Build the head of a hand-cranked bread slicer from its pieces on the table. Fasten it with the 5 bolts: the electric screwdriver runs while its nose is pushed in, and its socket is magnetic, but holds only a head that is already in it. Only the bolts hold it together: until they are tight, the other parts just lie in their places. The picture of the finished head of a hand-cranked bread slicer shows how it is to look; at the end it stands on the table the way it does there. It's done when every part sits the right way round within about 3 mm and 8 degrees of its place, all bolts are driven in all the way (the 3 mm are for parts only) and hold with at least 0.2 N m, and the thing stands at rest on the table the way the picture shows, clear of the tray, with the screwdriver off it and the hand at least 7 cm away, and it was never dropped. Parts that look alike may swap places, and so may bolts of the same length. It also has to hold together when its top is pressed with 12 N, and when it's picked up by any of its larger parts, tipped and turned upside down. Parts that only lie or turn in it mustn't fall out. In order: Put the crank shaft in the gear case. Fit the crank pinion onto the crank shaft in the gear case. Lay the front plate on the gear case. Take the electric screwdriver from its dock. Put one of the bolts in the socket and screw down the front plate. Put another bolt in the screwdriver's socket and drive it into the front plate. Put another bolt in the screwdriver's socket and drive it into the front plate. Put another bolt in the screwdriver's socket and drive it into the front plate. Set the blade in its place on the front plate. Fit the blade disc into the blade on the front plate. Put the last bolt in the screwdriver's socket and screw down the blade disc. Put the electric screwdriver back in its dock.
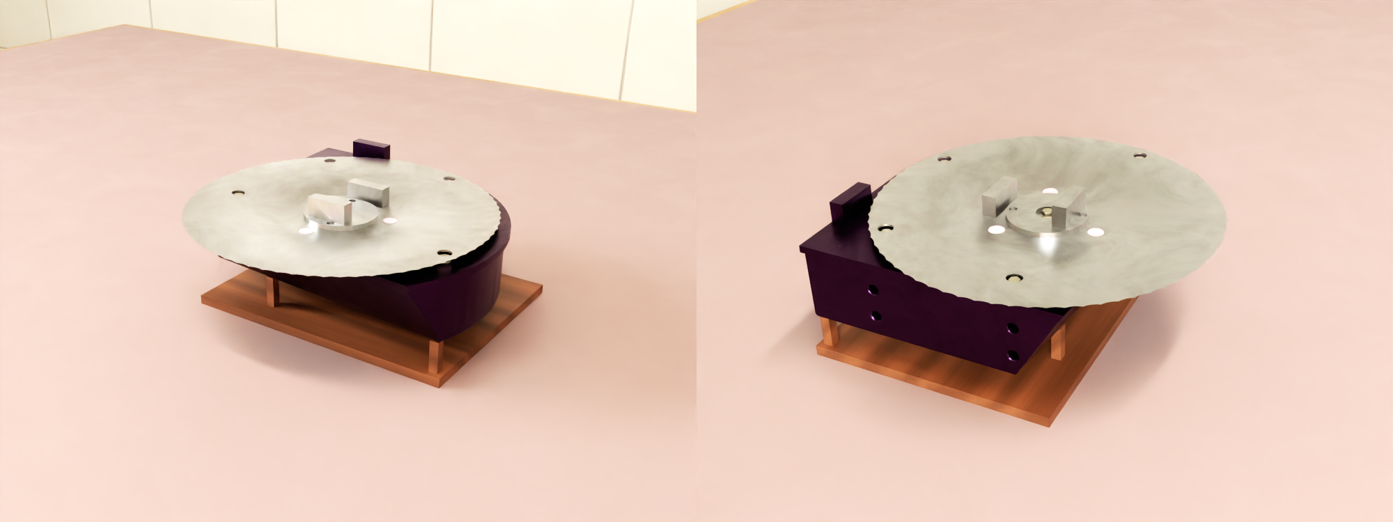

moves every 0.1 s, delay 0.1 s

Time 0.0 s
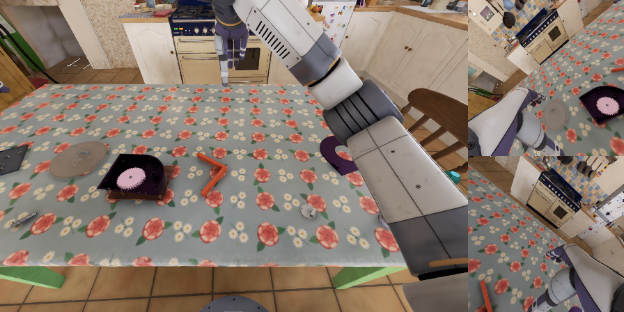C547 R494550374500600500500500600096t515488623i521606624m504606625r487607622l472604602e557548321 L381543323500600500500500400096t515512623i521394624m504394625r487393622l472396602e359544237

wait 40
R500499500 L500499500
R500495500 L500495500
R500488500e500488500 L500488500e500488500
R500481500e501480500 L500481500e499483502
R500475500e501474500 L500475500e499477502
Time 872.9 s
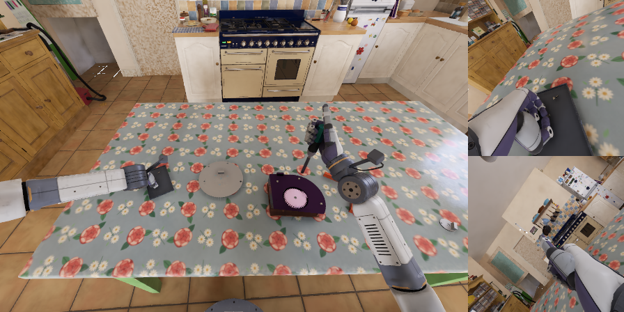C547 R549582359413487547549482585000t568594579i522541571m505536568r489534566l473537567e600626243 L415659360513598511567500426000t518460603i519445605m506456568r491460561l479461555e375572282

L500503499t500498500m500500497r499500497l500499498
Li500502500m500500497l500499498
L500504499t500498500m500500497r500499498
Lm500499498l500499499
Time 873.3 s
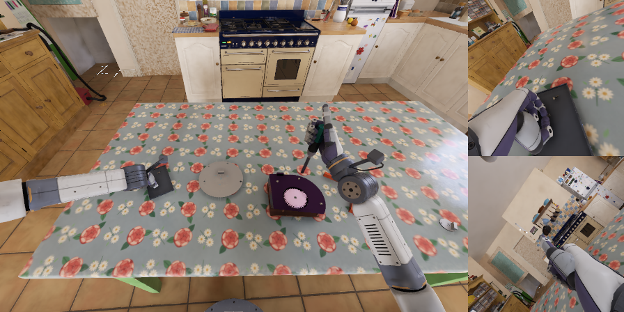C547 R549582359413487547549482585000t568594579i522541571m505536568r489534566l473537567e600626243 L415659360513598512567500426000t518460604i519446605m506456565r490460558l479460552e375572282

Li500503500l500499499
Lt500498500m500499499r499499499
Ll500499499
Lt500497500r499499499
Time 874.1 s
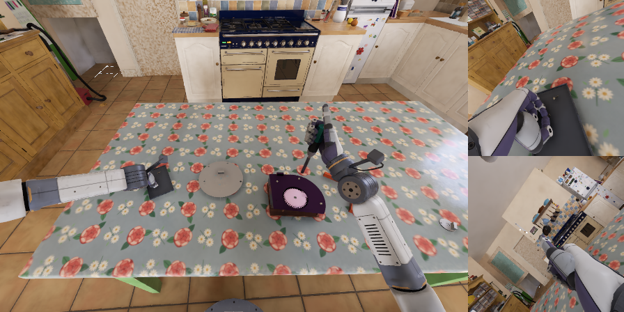C547 R549582359413487547549482585000t568594579i522541571m505536568r489534566l473537567e600626243 L416659360513598512567500426000t518459604i519446606m506455563r490457556l478458551e375572282

L493498498r500501503
L491492497i500502500m500501503l500501502
L497486499m500500502
L501486500t500498499i501503499
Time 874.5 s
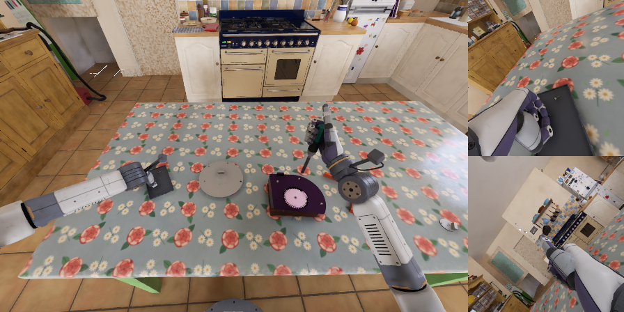C547 R549582359413487547549482585000t568594579i522541571m505536568r489534566l473537567e600626243 L415657359513599511567499426000t518459605i519446606m506456566r490458559l478459553e375586273

L501491500t500497499i501504499m500499500
Lt500496498i501504498m500500499r500500499l500500499
Lt500495498i500505498m500500498r500499498
Lt501494497i501505497m500500498l500499498
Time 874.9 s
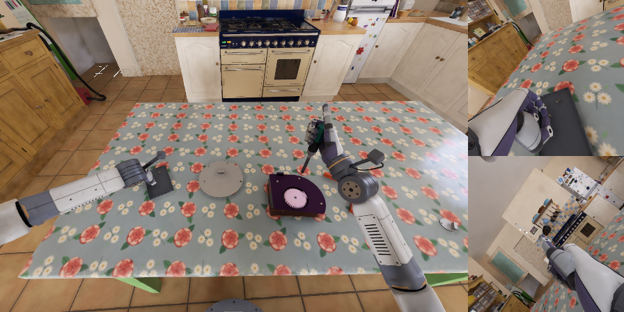C547 R549582359413487547549482585000t568594579i522541571m505536568r489534565l473537567e600626243 L415654359513598511567499426000t518459605i520447607m506456566r490458559l478459553e374584273

Lm500499498r500499498
Lt501494497i501506497m500499498
hold
hold
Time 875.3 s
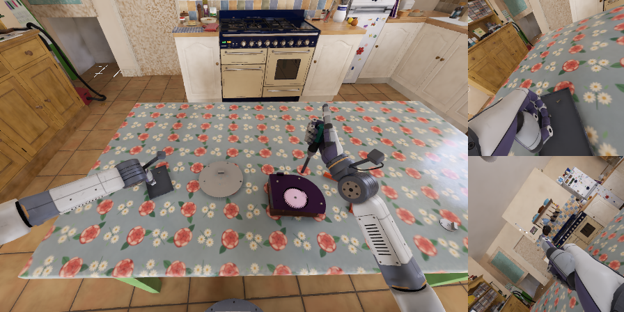C547 R549582359413487547549482585000t568594579i522541571m505536568r489534566l473537567e600626243 L415654359513598511567499426000t518459605i519447607m506455563r490457557l478458552e374584273

Ll500500499
Lr500500499
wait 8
R499499500
R494491500500498499500 L500494500
R486480499500496500500 L501486501500500499500
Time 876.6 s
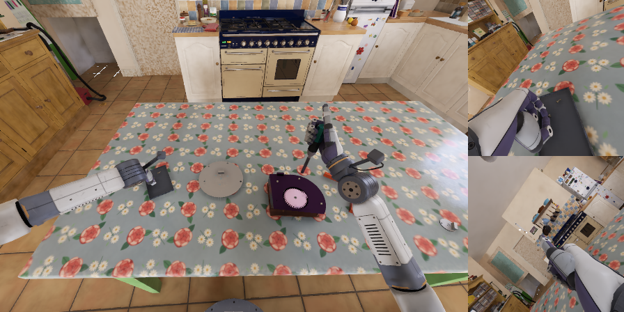C547 R548582359413487547549483585000t568594579i522541571m505536568r489534566l473537567e600627243 L415654359513598511567499426000t518459606i519447607m506455563r490457556l478458551e374584273

R480470497500495500500 L506485501500502497500
R477464495500493499500 L513488500500504495500
R475462493500492499500 L519494501501505493500
R474464492499491499500 L523498501501506491500
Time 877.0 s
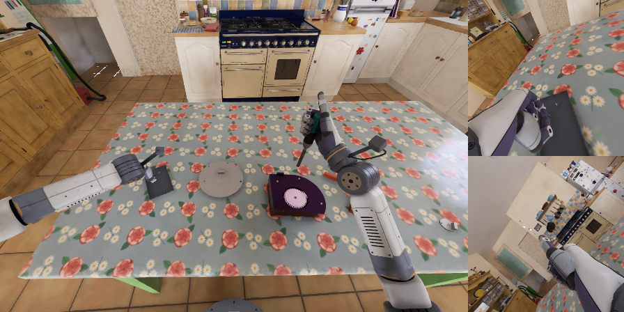C547 R541571357410486541543482589000t568594579i522541571m505536568r489534565l473537567e595628251 L418649359517598511565497424000t518459606i519447607m506455563r490457556l478458551e373583273

R471467493499491499500 L524501501501506490500
R467467493500491499500 L523500500501506490500
R465469492500490500500 L523501500501506491500e502500502
R464470492500490500500 L524502500501506491500
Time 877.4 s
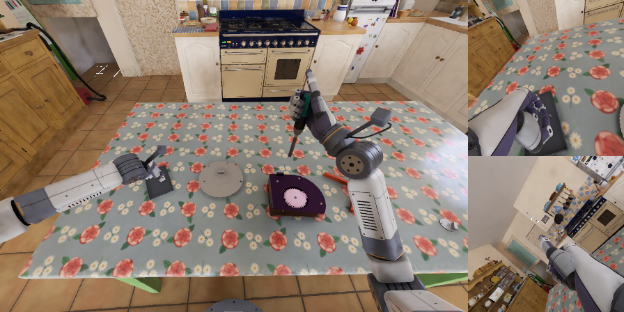C547 R528556354405487529531483594000t568594579i522541571m505536568r489534565l473537567e590626264 L428648360531595510558490419000t518459606i519447607m506455563r490457556l478458551e374584273

R465472492500490499500 L524501500501506490500
R465474491500489499500 L524501499501506490500
R464476491500488499500 L523500499501506490500
R464478492500489500500 L523500499501505490500
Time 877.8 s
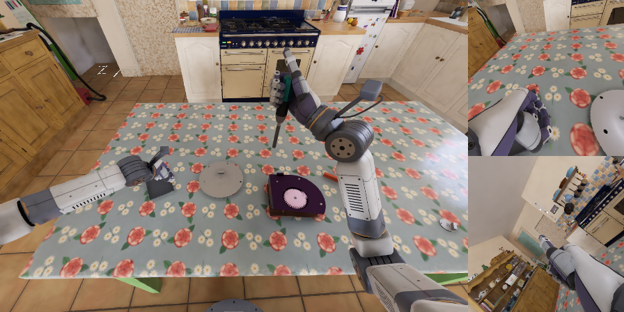C547 R513545350402487514516483597000t568594579i522541571m505536568r489534565l473537567e584622277 L439649360544589508548484414000t518459606i519447607m506455563r490457556l478458551e375585273

R463478492500489500500 L523500499501505490500
R462480493500488499500 L523500498502506489500
R460482491500487499500 L523500497502506489500
R458485489500488499500e484484524 L522500497502505489500
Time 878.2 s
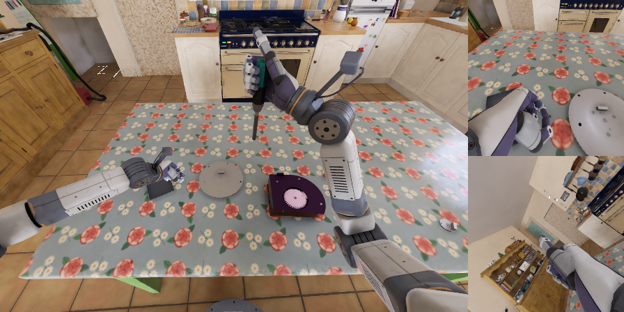C547 R497536346401487497499483599000t568594579i522541571m505536568r489534565l473537567e577616289 L450649359558581505538479410000t518459606i519447607m506455563r490457556l478458551e376588274

R457492489500488500500e492483521 L523499496502505489500
R459499491500488500500e498483518 L523499495502505489500
R466503493500490499500e502484514 L523499496503505489500e503504502
R475504495500493499500 L522499497503505488500
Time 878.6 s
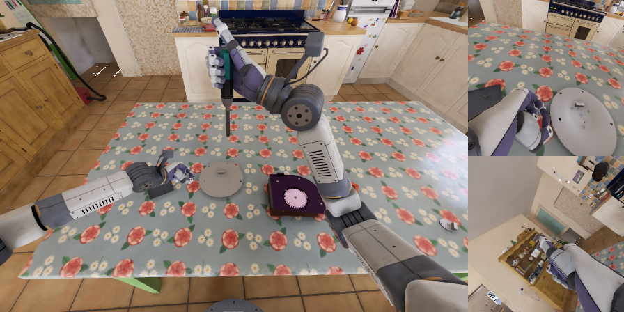C547 R479532341403487479481483597000t568594579i522541571m505536568r489534565l473537567e572609298 L460648357570571503528476407000t518459606i519447607m506455563r490457556l478458551e378590274

R486504498500496500500e500495504 L521497497502504488500
L520495496502504489500
L519493496503504489500
L518491496503504488500
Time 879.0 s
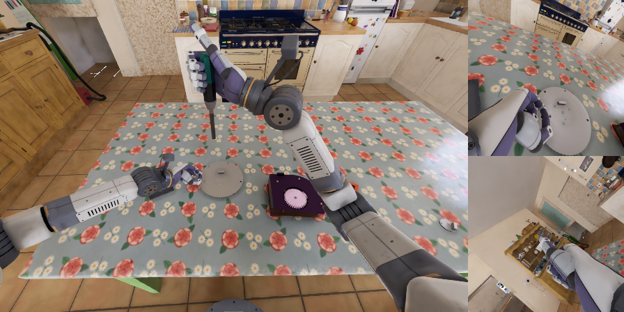C547 R472534339405486472474483595000t568594579i522541571m505536568r489534565l473537567e572607300 L470646356581558500517476405000t518459606i519447607m506455563r490457556l478458551e379592275

L516490496503504488500
L516489496503504488500
L515488496503503488500
L514487496503503488500
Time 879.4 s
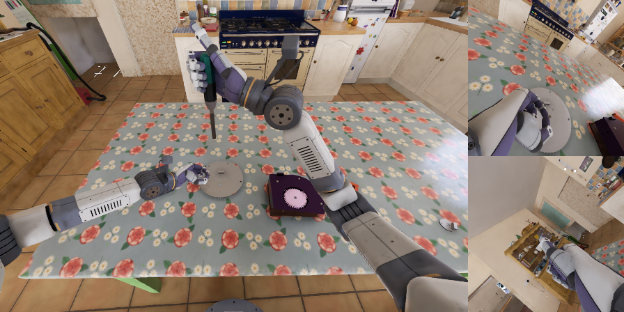C547 R472534339405486472474483595000t568594579i522541571m505536568r489534565l473537567e572607300 L477642354590543497508478403000t518459606i519447607m506455563r490457556l478458551e380591277

L513487496504503488500
L511486497504502488500i501506496
L511486494503502488500
L509486493503502488500
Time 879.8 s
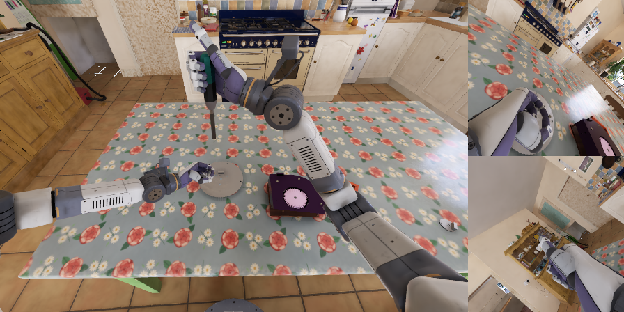C547 R472534339405486472475483595000t568594579i522541571m505536568r489534565l473537567e572607300 L483636353596527496501483402000t518459606i519447607m506455563r490457556l478458551e381581285

L508485494504502488500
L507486496504502488500
L506486496504502488500
L505485494504501488500
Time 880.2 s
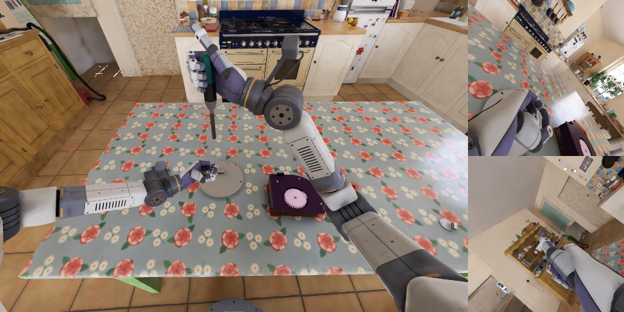C547 R472534339405486472474483595000t568594579i522541571m505536568r489534565l473537567e572607300 L487629351599510494495488401000t518459606i519447607m506455563r490457556l478458551e382581287

L503484494504500488500
L503484495504500488500
L505485496503501489500
L507486497503501490500
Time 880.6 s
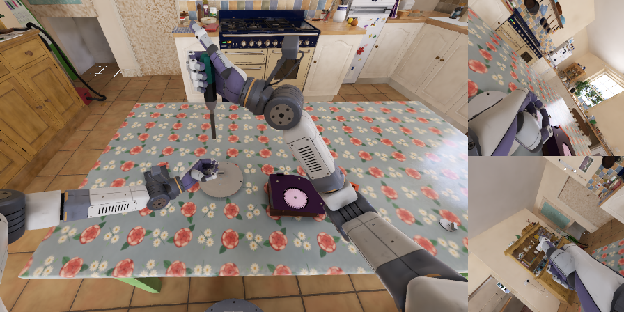C547 R472534339405486472474483595000t568594579i522541571m505536568r489534565l473537567e572607301 L488622349600493493493495400000t518459606i519447607m506455563r490457556l478458551e383584287

L509488498502500493500
L510490498501500496500e505502504
L512490499
L512492500
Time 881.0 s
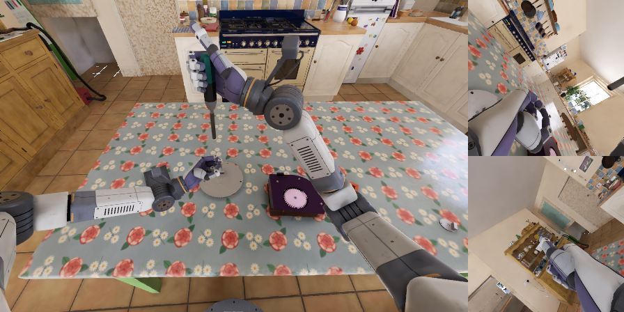C547 R472534339405486472474483595000t568594579i522541571m505536568r489534565l473537567e572607300 L492616347598483492492499400000t518459606i519447607m506455563r490457556l478458551e385586287

L508495500
L503498500
hold
hold
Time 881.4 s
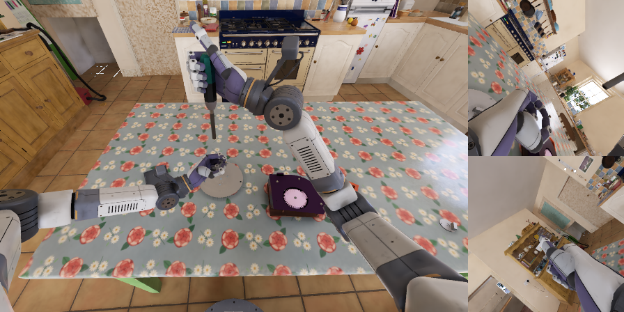C547 R472534339405486472474483595000t568594579i522541571m505536568r489534565l473537567e572607300 L495614347598483492492499400000t518459606i519447607m506455563r490457556l478458551e386586288

hold
hold
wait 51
R502504501501502499500 L500500500501498500500
R505515504501507499500 L500500500501495500500
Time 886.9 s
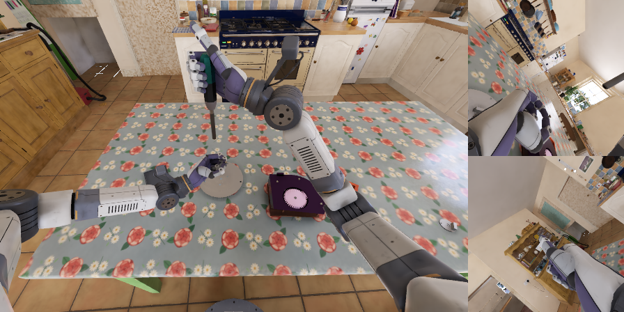C547 R473534339405486472475483595000t568594579i522541571m505536568r489534565l473537567e572607300 L495614348598483492492499400000t518459606i519447607m506455563r490457556l478458551e386586288

R508526508500512499500 L499500500500493500500
R510534511500516498500e498528473 L500500499500493500500
R510536511501516498500e503525473 L500499499500493500500
R509534508501512499500 L501499500500493500500
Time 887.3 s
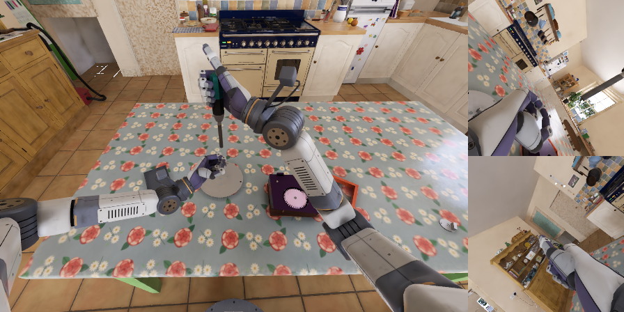C547 R476546344401488490492483598000t568594579i522541571m505536568r489534565l473537567e572615293 L495614348599483502502500400000t518459606i519447607m506455563r490457556l478458551e386590286

R505528505500507499500 L501500500500494500500
R501522502
R499515499
R500508499
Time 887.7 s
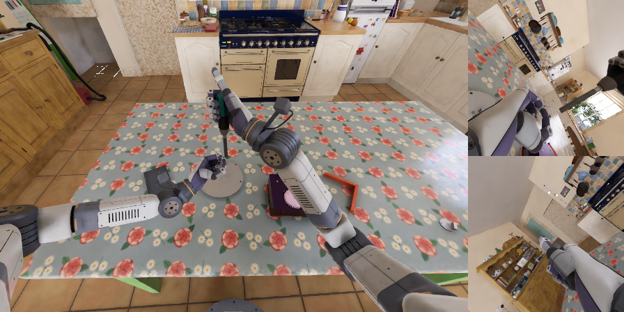C547 R478557346401489499501483598000t568594579i522541571m505536568r489534565l473537567e573622284 L495614348598483508508500400000t518459606i519447607m506455563r490457556l478458551e386593283

hold
Lt500495497
hold
hold
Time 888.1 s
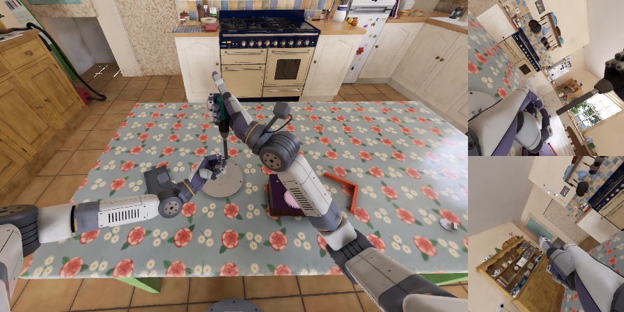C547 R478558346401489499501483598000t568594579i522541571m505536568r489534565l473537567e573623282 L495614348598483508508500400000t518459606i519447607m506455563r490457556l478458551e386593283

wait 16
Lt501495498
hold
hold
Li501506495
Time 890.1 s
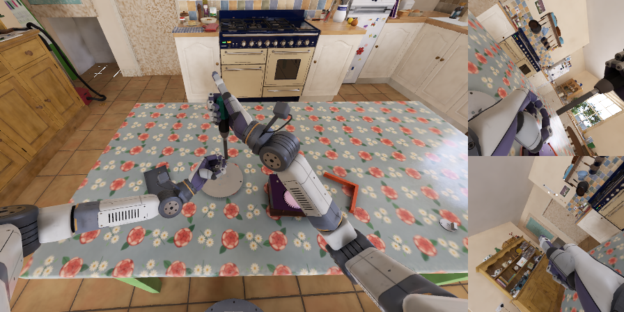C547 R478558346401489499501483598000t568594579i522541571m505536568r489534565l473537567e574623282 L495614348598483508508500400000t518459606i519447607m506455563r490457556l478458551e386593283

hold
hold
hold
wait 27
L500499500500501500500
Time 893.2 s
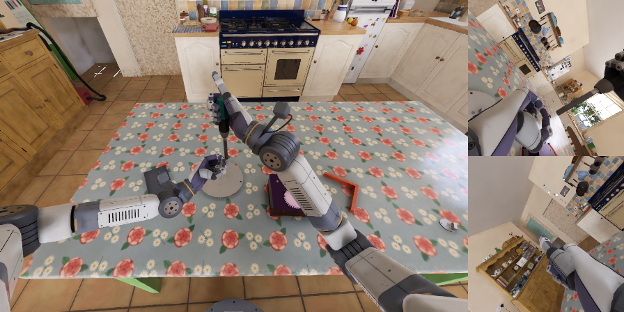C547 R478558346401489499501483598000t568594579i522541571m505536568r489534565l473537567e574623282 L495614348598483508508500400000t518459606i519447607m506455563r490457556l478458551e386593283

L500497499500502500500
L500495499500504500500
L501495499500505500500
L501495499t500495498
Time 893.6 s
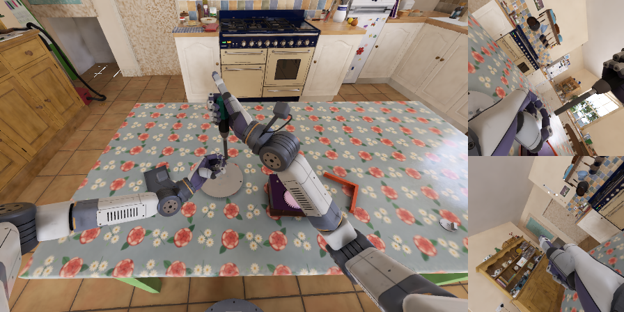C547 R478558346401489499501483598000t568594579i522541571m505536568r489534565l473537567e574623282 L495612348598483504504500400000t518459606i519447607m506455563r490457556l478458551e385592284

hold
L500499500500501500500
hold
L500500500
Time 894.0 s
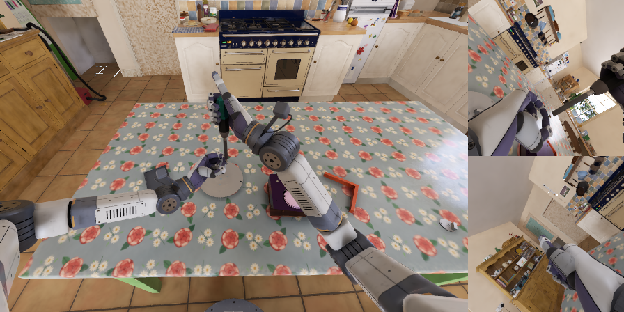C547 R478558346401489499501483598000t568594579i522541571m505536568r489534565l473537567e574623282 L495611348599483502502500400000t518459606i519447607m506455563r490457556l478458551e385590284

hold
hold
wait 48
L500499500500499500500
L500497500500497500500
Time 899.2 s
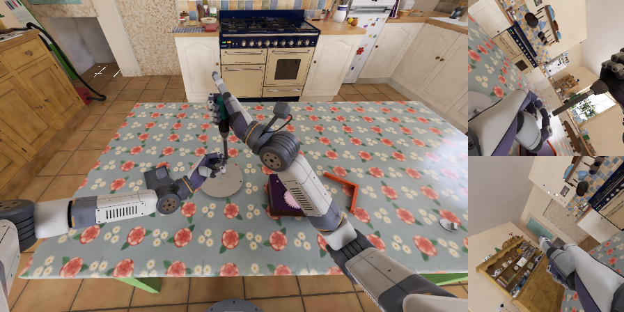C547 R478558346401489499501483598000t568594579i522541571m505536568r489534565l473537567e574623282 L495611347599483502502500400000t518459606i519447607m506455563r490457556l478458551e385590285

L500496499500495500500
L500497499
L500498500
R500500500500501500500 L499498501
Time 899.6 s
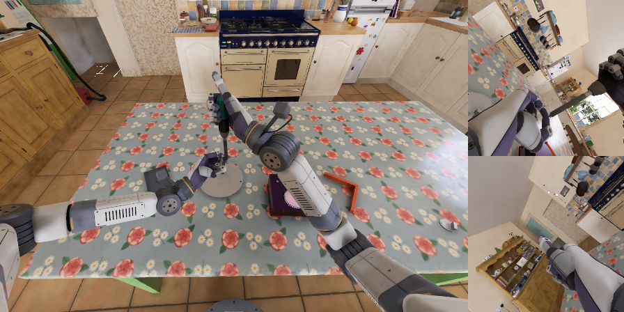C547 R478558346401489499501483598000t568594579i522541571m505536568r489534565l473537567e574623282 L496610347598483506506500400000t518459606i519447607m506455563r490457556l478458551e385592283

hold
L500499499
L500499499
hold
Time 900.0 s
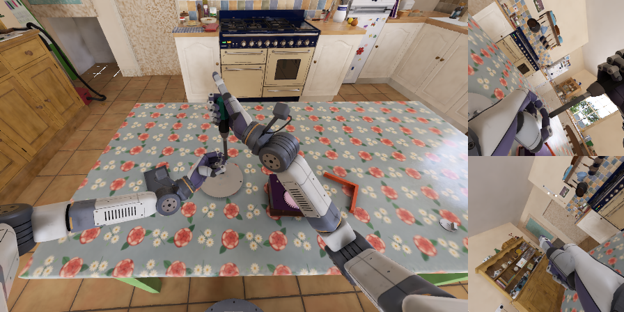C547 R478558346401489500502483598000t568594579i522541571m505536568r489534565l473537567e573623282 L495610347598483506506500400000t518459606i519447607m506455563r490457556l478458551e384591283

L500499500
hold
hold
hold
hold
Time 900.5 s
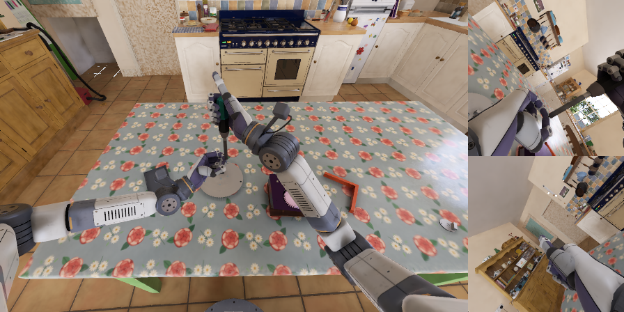C547 R478558346401489500502483598000t568594579i522541571m505536568r489534565l473537567e573623282 L495610347598483506506500400000t518459606i519447607m506455563r490457556l478458551e384591283

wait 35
Lt501495498
hold
hold
hold
hold
hold
hold
hold
hold
hold
hold
hold
hold
hold
hold
hold
hold
Lt501496498i501506496
Lt500498499i500502498
Lt500501500i500499500
Lt500503500i500497500
Lt500504500i500497500
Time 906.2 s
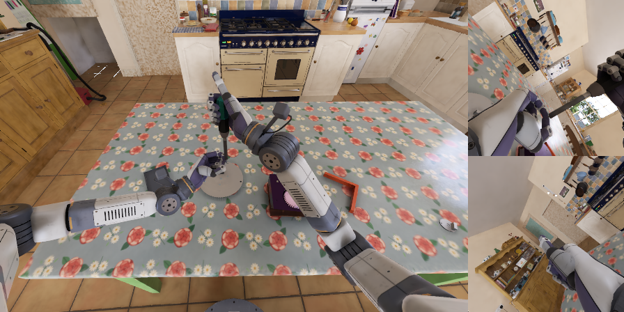C547 R478558346401489500502483598000t568594579i522541571m505536568r489534565l473537567e573623282 L495609347598483506506500400000t518459606i519446607m506455563r490457556l478458551e384591283

R499499500 Lm500500502r500501502l500501501
Lt500504500i499496500m500501506r500501504l501501503
Lt500504501i499496501l501502506
Lt500504501m500500506r500501506
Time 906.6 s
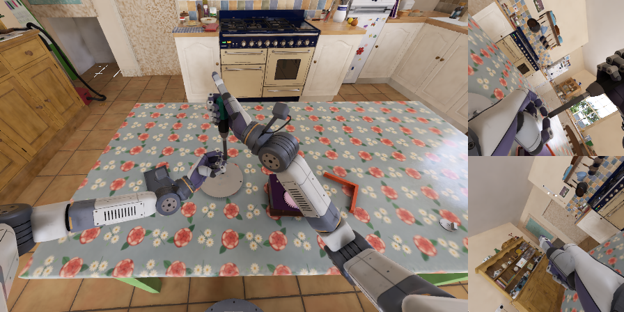C547 R478558346401489500502483598000t568594579i522541571m505536568r489534565l473537567e572623282 L495609347598483506506500400000t518463606i519443607m506455565r490458558l478459552e384591283

Li500498500m500499504l500501502
Li500499500r500500503l500500502
R500499500 Lm500500502r500500502
R500498500 Lm500500502r500500502
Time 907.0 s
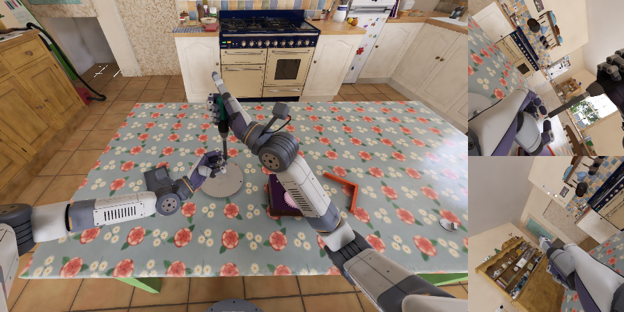C547 R478558346401489500502483598000t568594579i522541571m505536568r489534565l473537567e572623282 L495609347598483506506500400005t518467607i518439608m506455571r490459563l478461556e384591283

R499495500 L498501500l501500502
R499492500e501495507 L495502500m500500501r500500502
R502488499 L490504499m500501501r500501501
R507486497 L487504498l500500501
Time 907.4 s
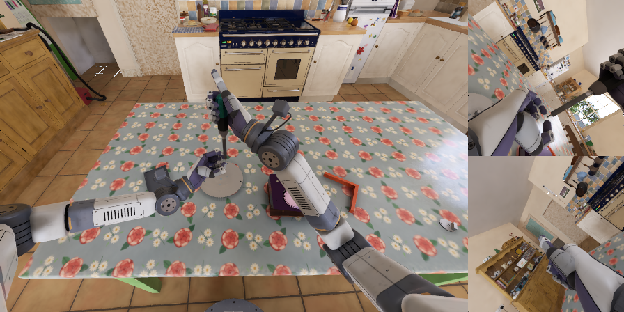C547 R477557346401488500502483598000t568594579i522541571m505536568r489534565l473537567e572622283 L494610348598483506506500400005t518467607i518439608m506455573r490459565l479461559e384591282

R517497492502500501500 L488505498m500501501
R527514488502499502500 L491504499
R533522486502499503500 L499501501
R535520485502499503500 L508497503
